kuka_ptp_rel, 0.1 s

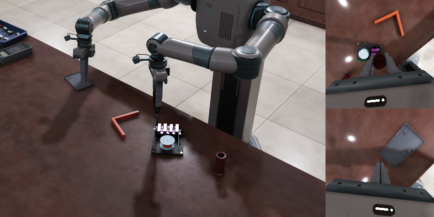R joints 31 64 -28 109 -111 89 -78, 557 -458 64, 20 8 -98, -93 -30 -22, 2. L joints 93 18 -92 99 -87 89 44, 575 15 174, 0 0 -100, -61 -80 0, 37. Torso joints 663. Base. Camera 1709 943 1217, -63 -50 -60, -63 77 2

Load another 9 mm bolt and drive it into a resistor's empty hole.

R: PTP_REL {A1 -0.33, A2 -0.73, A3 0.11, A4 1.19, A5 -2.03, A6 -1.22, A7 -2.17}
R: GRIP(0.0)
L: PTP_REL {A1 -0.09, A2 -0.06, A3 -0.06, A4 0.00, A5 -0.10, A6 -0.07, A7 0.06}
L: GRIP(27.5)
